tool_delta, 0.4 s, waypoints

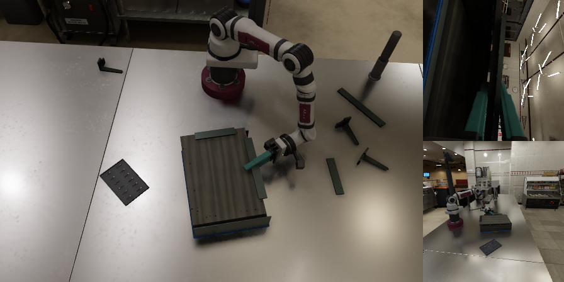R 109 1023 552, -83 1 -56, 1 -100 -2, 15. Camera 1108, 0 84 54, 100 0 0

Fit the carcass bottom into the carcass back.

R504500502498500500485
